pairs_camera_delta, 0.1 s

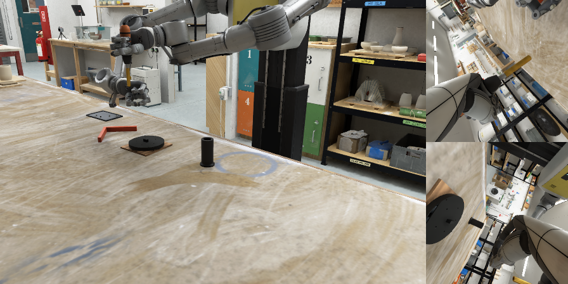R -261 -130 1192, 19 53 -83, 98 -12 14, 0, tips 19 45 122, 20 56 123, 7 48 68, -11 47 60. L -289 -263 1015, -34 43 -84, 93 4 -36, 0, tips 22 -64 115, 22 -41 73, 6 -40 73, -10 -36 68. Base. Camera 457, 1 -94 -35

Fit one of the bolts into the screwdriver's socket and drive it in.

R: position x=+3 y=+1 z=+1 rotation rx=+0.1 ry=-0.5 rz=-0.1 thumb thumb_x=+1 thumb_y=+6 thumb_z=-2 index index_x=+1 index_y=-5 index_z=-2 middle middle_x=+0 middle_y=+0 middle_z=+0 ring ring_x=+0 ring_y=+0 ring_z=+0 | L: position x=+0 y=-1 z=+0 rotation rx=+0.3 ry=+0.0 rz=-0.1 thumb thumb_x=+2 thumb_y=-7 thumb_z=-5 index index_x=+1 index_y=-8 index_z=-15 middle middle_x=-1 middle_y=-9 middle_z=-10 ring ring_x=-1 ring_y=-9 ring_z=-10 | base forward=+0 left=+0 turn_left=+0.0
